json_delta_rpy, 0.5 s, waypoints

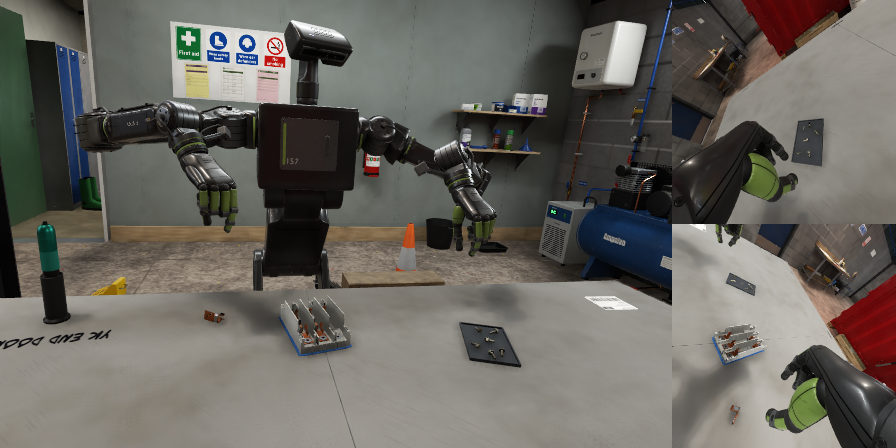R 427 -229 226, -1 0 -100, 75 67 -1, 31, tips 15 13 125, 15 74 126, 6 44 74, -10 40 67, -21 39 60. L 455 315 175, 0 0 -100, -97 -25 0, 11, tips 15 -28 125, 15 -65 126, 6 -44 74, -10 -40 65, -22 -39 59. Base. Camera 1237 -176 441, -94 22 -25, 21 98 6

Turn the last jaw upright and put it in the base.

{"right": {"position": {"x": -12.5, "y": 7.8, "z": -46.2}, "rotation": {"roll": -3.7, "pitch": 6.5, "yaw": 32.2}, "grip": 0.05, "thumb": {"thumb_x": 0.5, "thumb_y": 23.0, "thumb_z": -3.9}, "index": {"index_x": 2.1, "index_y": -22.8, "index_z": -5.4}, "middle": {"middle_x": 0.0, "middle_y": 0.0, "middle_z": -2.0}, "ring": {"ring_x": 0.0, "ring_y": 0.0, "ring_z": -2.0}, "little": {"little_x": 0.0, "little_y": 0.5, "little_z": -1.5}}, "left": {"position": {"x": 0.5, "y": 0.0, "z": -0.3}, "thumb": {"thumb_x": 0.0, "thumb_y": 0.3, "thumb_z": 0.1}, "index": {"index_x": 0.0, "index_y": -0.5, "index_z": -0.1}, "middle": {"middle_x": -0.1, "middle_y": -0.1, "middle_z": 0.2}, "ring": {"ring_x": 0.0, "ring_y": -0.1, "ring_z": 0.0}, "little": {"little_x": 0.1, "little_y": 0.0, "little_z": 0.0}}, "base": {"forward": -0.1, "left": 0.2, "turn_left": 0.0}}
